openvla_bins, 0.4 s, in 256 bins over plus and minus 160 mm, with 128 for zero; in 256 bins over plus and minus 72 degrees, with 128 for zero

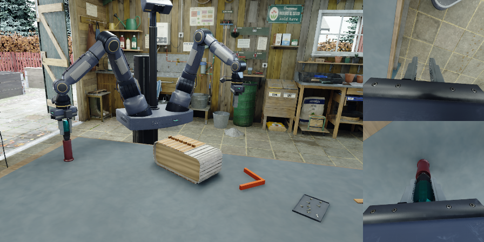R -573 52 1261, -3 96 27, 56 -21 80, 31. L 315 -95 1501, -3 96 28, 0 -28 96, 24. Base. Camera 567, 3 -96 -28

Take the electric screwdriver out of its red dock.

131 88 116 128 128 128 0 128 128 128 128 128 128 55 128 128 128
